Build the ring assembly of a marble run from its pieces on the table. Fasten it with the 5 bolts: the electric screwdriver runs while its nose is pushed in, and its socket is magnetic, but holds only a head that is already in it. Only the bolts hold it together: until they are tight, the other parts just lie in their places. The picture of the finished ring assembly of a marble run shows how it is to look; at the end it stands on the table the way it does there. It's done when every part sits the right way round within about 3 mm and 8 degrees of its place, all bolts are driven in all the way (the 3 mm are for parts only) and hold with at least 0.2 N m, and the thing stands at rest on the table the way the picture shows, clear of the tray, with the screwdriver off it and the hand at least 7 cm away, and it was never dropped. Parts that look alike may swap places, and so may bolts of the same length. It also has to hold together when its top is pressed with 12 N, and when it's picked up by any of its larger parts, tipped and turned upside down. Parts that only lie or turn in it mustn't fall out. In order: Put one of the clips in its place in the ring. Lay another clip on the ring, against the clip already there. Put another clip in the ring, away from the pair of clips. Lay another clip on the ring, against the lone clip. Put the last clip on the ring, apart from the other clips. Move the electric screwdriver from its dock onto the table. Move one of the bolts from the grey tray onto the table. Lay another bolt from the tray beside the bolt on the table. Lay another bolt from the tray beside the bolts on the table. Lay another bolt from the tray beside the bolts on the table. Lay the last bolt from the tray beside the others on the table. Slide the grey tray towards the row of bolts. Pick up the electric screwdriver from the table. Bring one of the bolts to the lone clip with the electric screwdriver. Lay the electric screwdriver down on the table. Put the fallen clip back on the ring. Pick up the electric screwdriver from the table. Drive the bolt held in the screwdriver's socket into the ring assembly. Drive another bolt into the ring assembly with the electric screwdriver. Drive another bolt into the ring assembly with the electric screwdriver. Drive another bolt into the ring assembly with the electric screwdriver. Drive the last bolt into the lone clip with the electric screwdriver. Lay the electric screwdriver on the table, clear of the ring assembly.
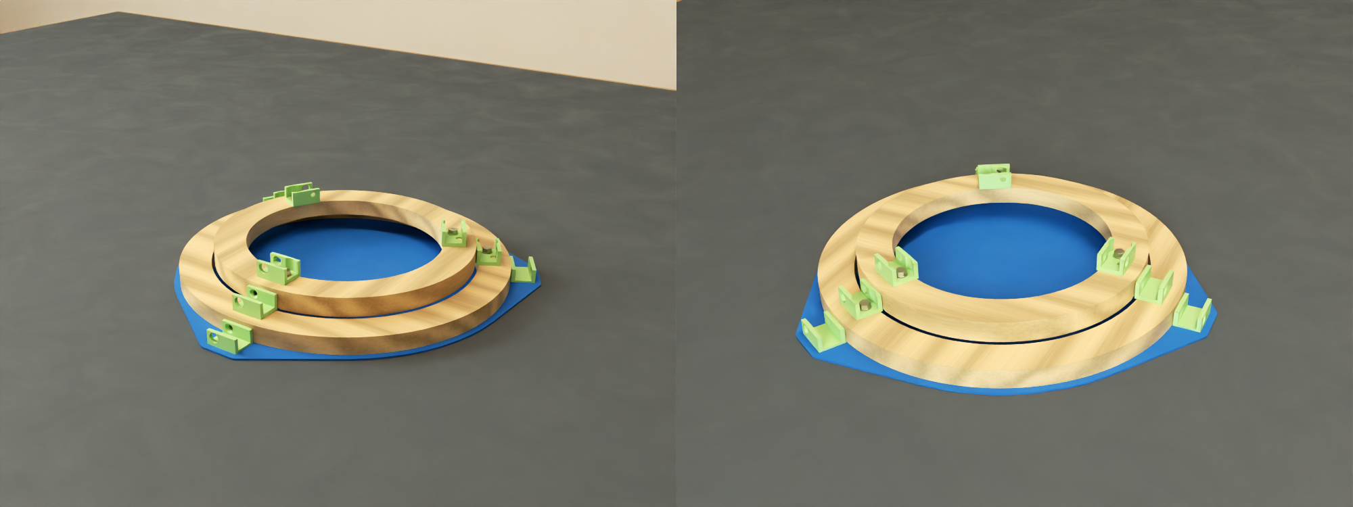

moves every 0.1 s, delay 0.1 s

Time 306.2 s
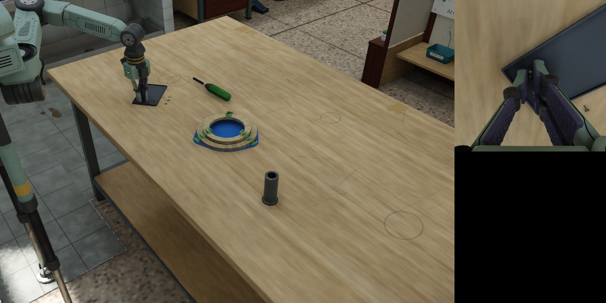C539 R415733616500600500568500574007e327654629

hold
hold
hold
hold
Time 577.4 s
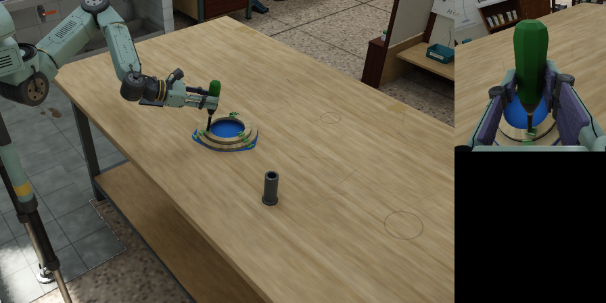C539 R484695553592531523519516403033e389649616

R503500503498499502500
R502500503
R502500504498500501500
R502500504498499501500
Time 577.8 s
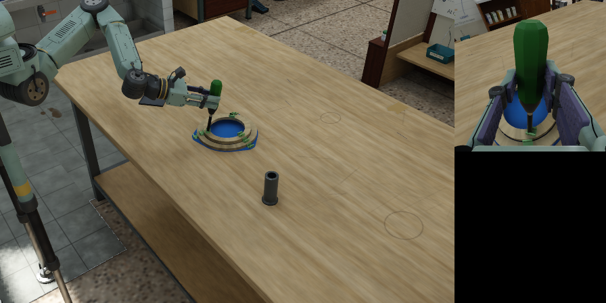C539 R485695554592533523518515403033e388649617

R502500504498499501500
hold
hold
hold
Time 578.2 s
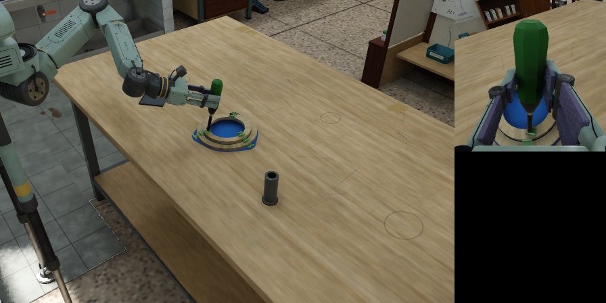C539 R485695555591535522518514403033e387649617

hold
hold
hold
hold
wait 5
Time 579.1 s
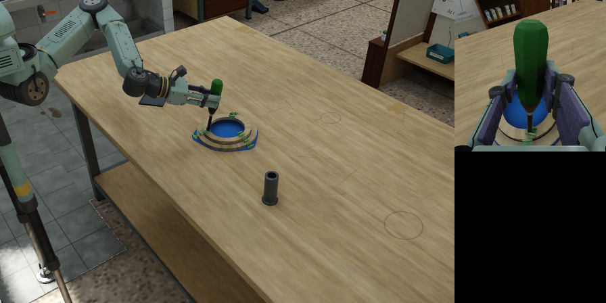C539 R485695555591535522518513403033e387649617

hold
hold
hold
hold
hold
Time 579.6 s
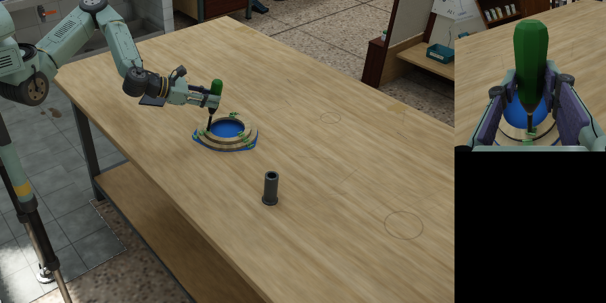C539 R485695555591535522518513403033e387649617

hold
hold
hold
hold
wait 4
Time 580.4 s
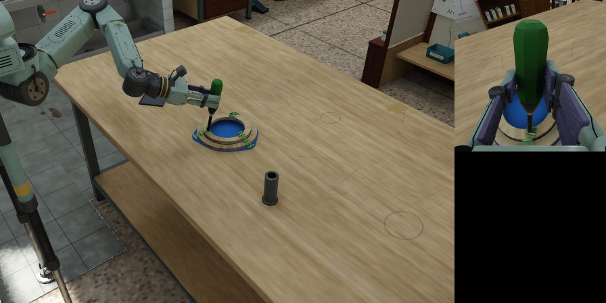C539 R485695555591535522518513403033e387649617

hold
hold
hold
hold
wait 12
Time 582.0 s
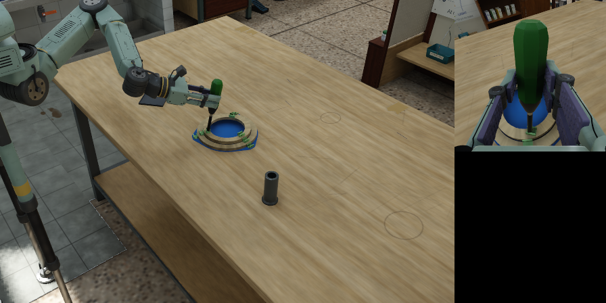C539 R485695555591535522519513403033e387649617

hold
hold
hold
hold
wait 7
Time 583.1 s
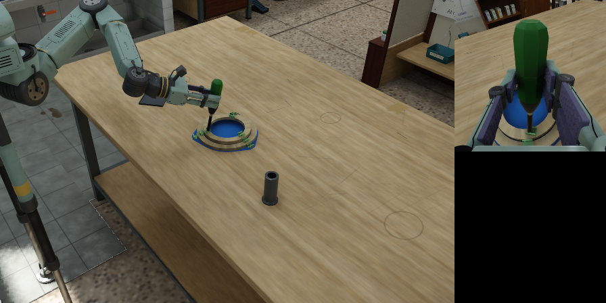C539 R485695555591535522518513403033e387649617

hold
hold
hold
hold
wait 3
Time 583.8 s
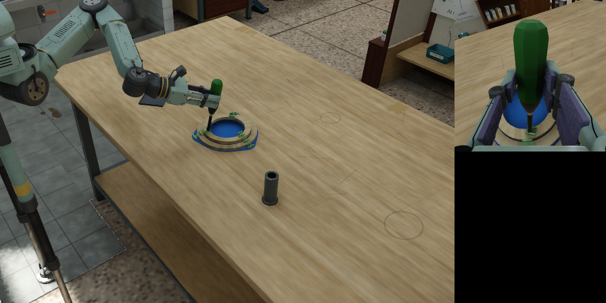C539 R485695555591535522519513403033e387649617

hold
hold
hold
hold
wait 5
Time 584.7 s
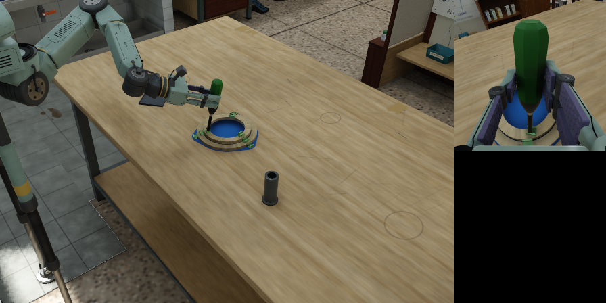C539 R485695555591535522519513403033e387649617

hold
hold
hold
hold
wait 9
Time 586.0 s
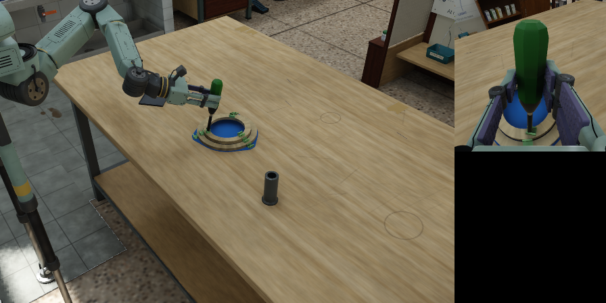C539 R485695555591535522518513403033e387649617

hold
hold
hold
hold
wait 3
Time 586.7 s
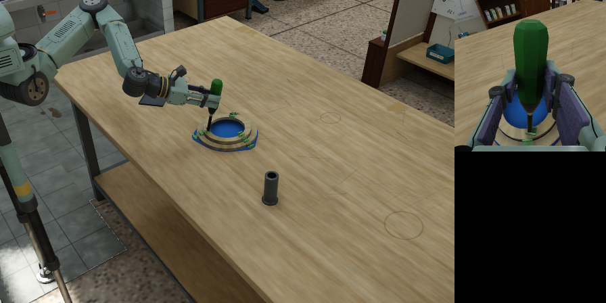C539 R485695555591535522519513403033e387649617

hold
hold
hold
hold
hold
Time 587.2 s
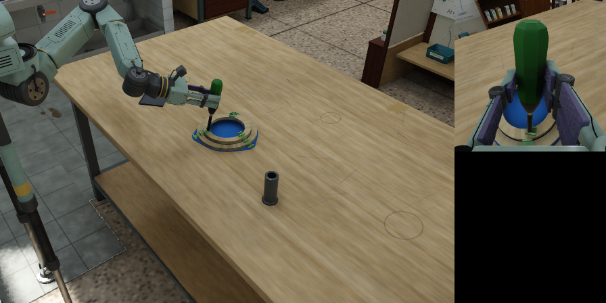C539 R485695555591535522519513403033e387649617

hold
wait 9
R501500503499499500500
R502500504498499501500
R503500504
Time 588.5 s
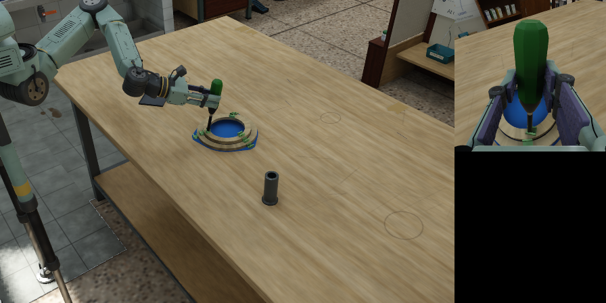C539 R485695555591535522519513403033e387649617

R502499504498499501500
R501499504498499501500
R501499504498500500500
R501500504498500501500
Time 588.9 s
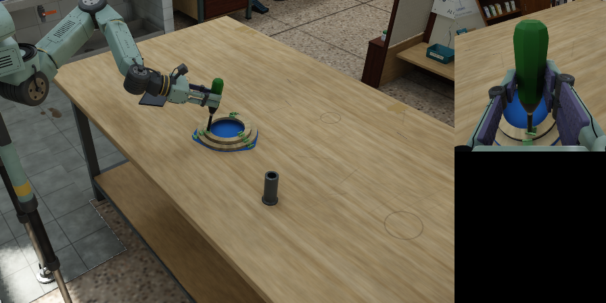C539 R486695556590537522519510402033e386649618

R501500503
hold
R500500501500499500500
hold
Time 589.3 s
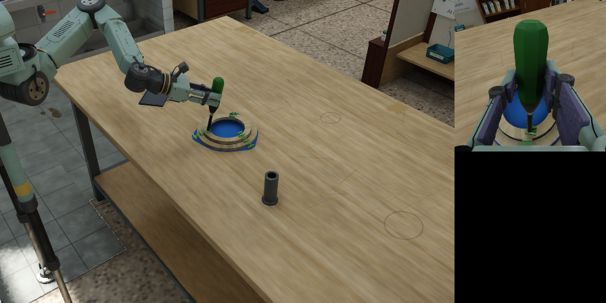C539 R486695557590538521519508402033e385650619

hold
hold
R501500500
hold
hold
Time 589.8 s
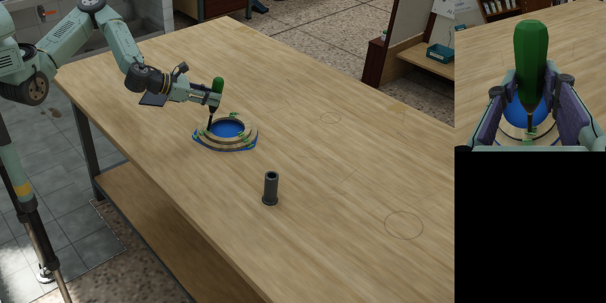C539 R486695557590538521520508402033e385650619

hold
hold
hold
hold
hold
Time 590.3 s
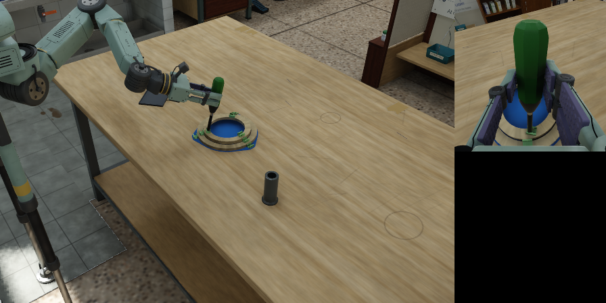C539 R486695557590538521520508402033e385650619

hold
hold
hold
hold
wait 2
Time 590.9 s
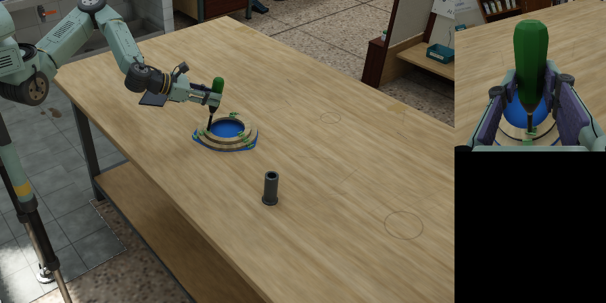C539 R486695557590538521520508402033e385650619

hold
hold
hold
hold
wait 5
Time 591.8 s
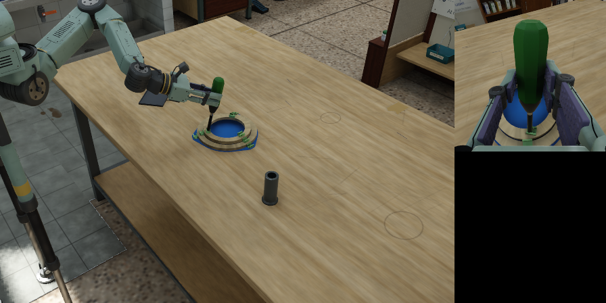C539 R486695557590538521520508402033e385650619

hold
hold
hold
hold
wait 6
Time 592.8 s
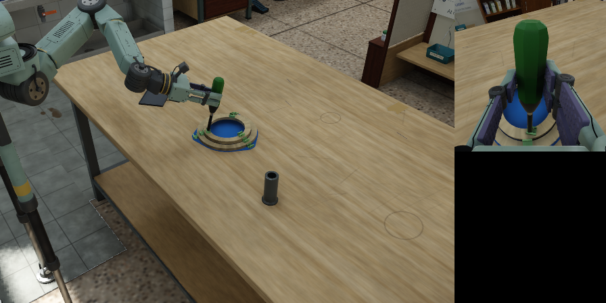C539 R486695557590538521520508402033e385650619

hold
hold
hold
hold
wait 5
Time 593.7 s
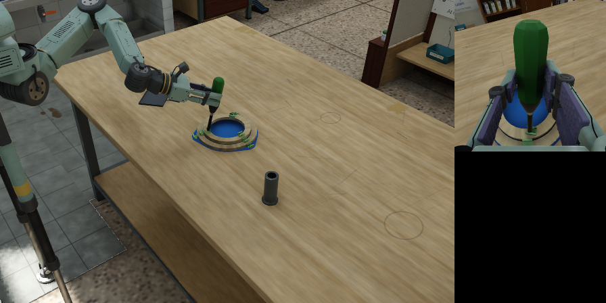C539 R486695557590538521520508402033e385650619

hold
hold
hold
hold
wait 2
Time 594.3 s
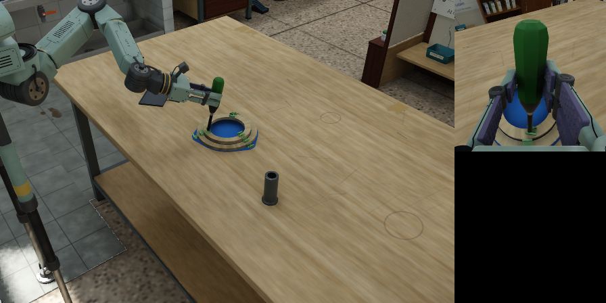C539 R486695557590538521520508402033e385650619

hold
hold
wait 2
R500500501
R501500503499500500500
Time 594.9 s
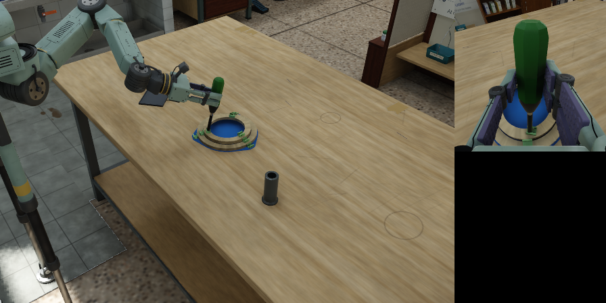C539 R486695557590538521520508402033e385650619

R501500504498500500500
R501500504498500501500e495498502
R501500503498500500500
R501500503
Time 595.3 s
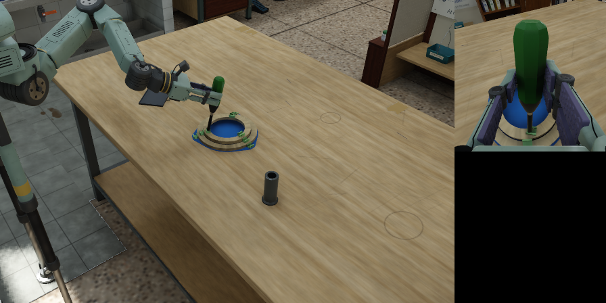C539 R486695558590539520519505402033e383650620

R501500503498500500500
R501500504
hold
R500500502499499500500
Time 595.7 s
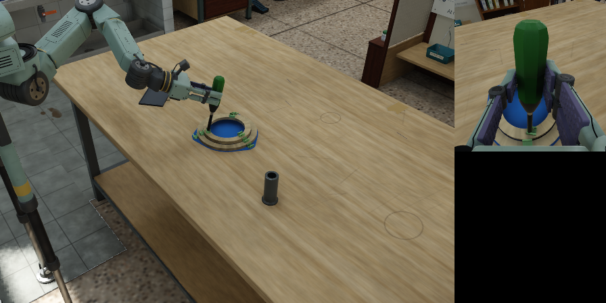C539 R486695558590539519519504402033e382650620

hold
hold
hold
hold
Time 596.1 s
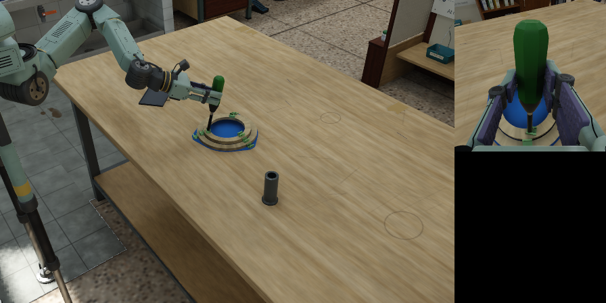C539 R486695559590539519519504402033e382651620

hold
hold
hold
hold
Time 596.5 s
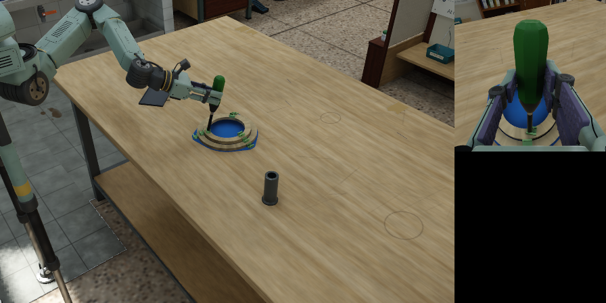C539 R487695559590540519520503402033e382651620

hold
hold
hold
hold
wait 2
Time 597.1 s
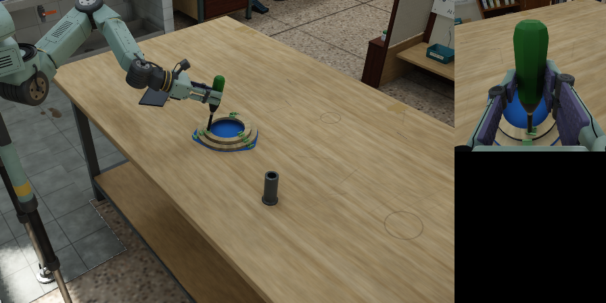C539 R487695559590540519520503402033e382651620

hold
hold
hold
hold
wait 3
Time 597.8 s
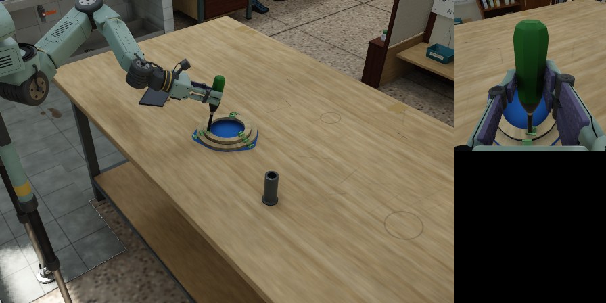C539 R487695559589540519520503402033e382651620

hold
hold
hold
hold
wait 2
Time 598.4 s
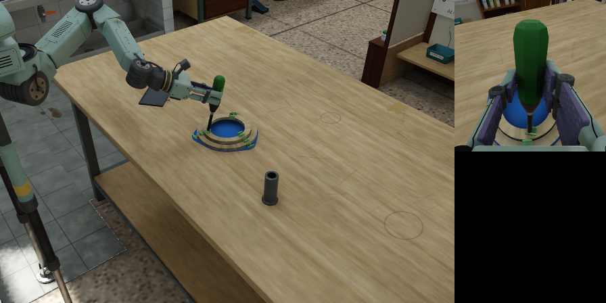C539 R487695559590540519520503402033e382651620

hold
hold
hold
hold
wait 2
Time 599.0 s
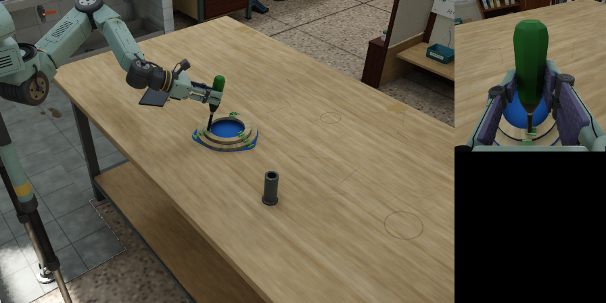C539 R487695559590540519520503402033e382651620

hold
hold
hold
hold
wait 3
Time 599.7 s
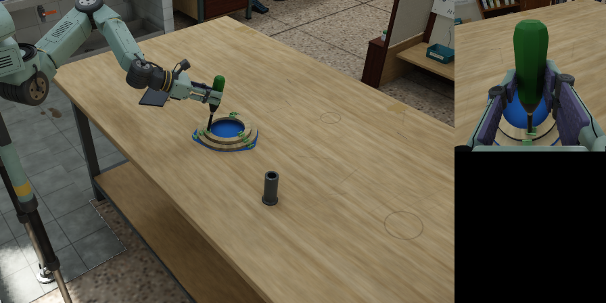C539 R487695559590540519520503402033e382651620

hold
hold
hold
hold
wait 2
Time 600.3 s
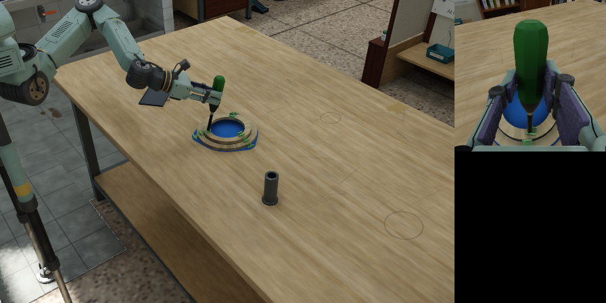C539 R487695559590540519520503402033e382651620

hold
hold
hold
hold
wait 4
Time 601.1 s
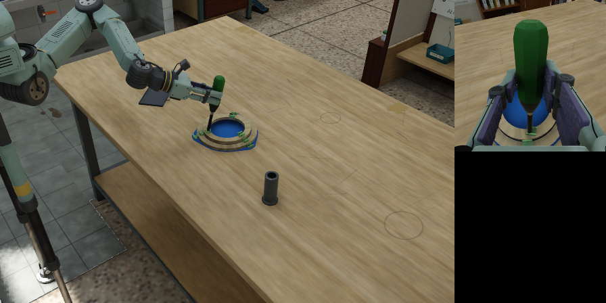C539 R487695559590540519520503402033e382651620

hold
hold
hold
hold
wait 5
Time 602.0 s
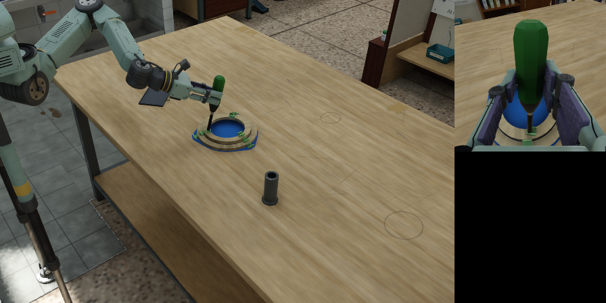C539 R487695559590540519520503402033e382651620

hold
hold
hold
hold
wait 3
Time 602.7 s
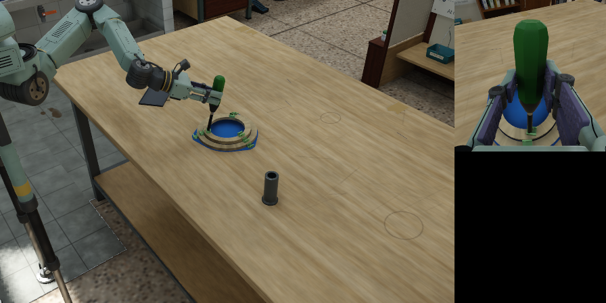C539 R487695559590540519520503402033e383651620

hold
hold
hold
hold
hold
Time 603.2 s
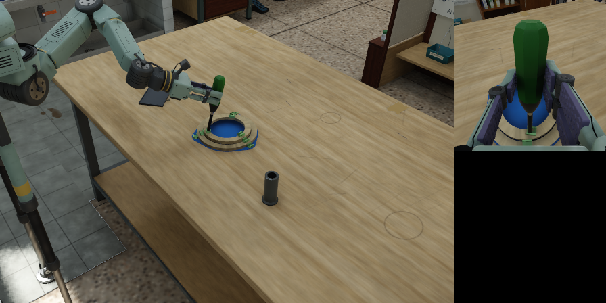C539 R487695559590540519520503402033e382651620

hold
hold
hold
hold
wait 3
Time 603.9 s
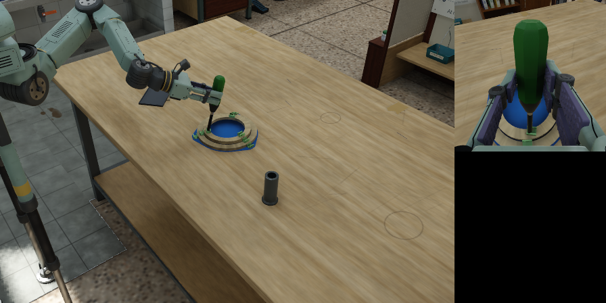C539 R487695559590540519520503402033e382651620

hold
hold
hold
hold
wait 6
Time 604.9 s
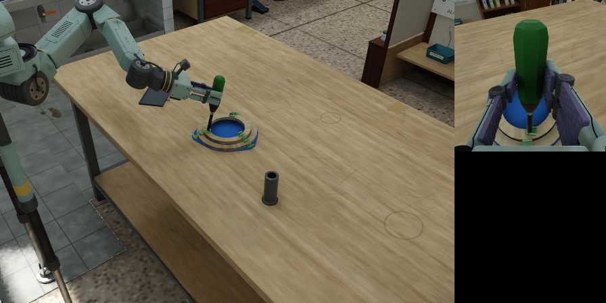C539 R487695559590540519520503402033e382651620

hold
hold
hold
hold
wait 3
